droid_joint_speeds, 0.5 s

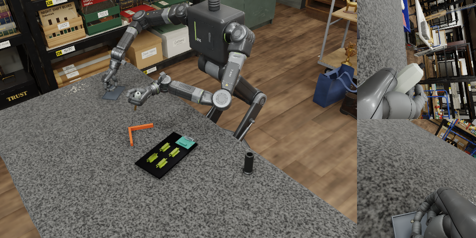R joints 56 67 -76 94 58 -35 45, 509 -347 42, 0 21 -98, 100 -4 -1, 0, tips 17 40 106, 19 52 108, 7 45 63, -10 43 56, -22 42 51. L joints 44 19 -60 97 144 61 16, 618 31 255, 80 -53 28, -60 -68 42, 0, tips 34 -65 102, 20 -41 64, 5 -39 65, -10 -35 60, -22 -33 58. Torso joints 295. Base. Camera 1222 1295 1155, -46 -64 -61, -78 62 -5

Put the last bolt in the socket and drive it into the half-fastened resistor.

[0.06, -0.13, 0.07, -0.22, 0.86, -0.20, -0.37, 0.99, 0.000, 0.000, 0.000, 0.000, 0.000, 0.000, 0.000, 0.000, 0.000, 0.000, 0.000, 0.000, 0.000, 0.000, 0.000, 0.00, 0.00, 0.00, 0.00, 0.00, 0.00, 0.00, 1.00, 0.000, 0.000, 0.000, 0.000, 0.000, 0.000, 0.000, 0.000, 0.000, 0.000, 0.000, 0.000, 0.000, 0.000, 0.000, 0.000, 0.000, 0.000, 0.000]
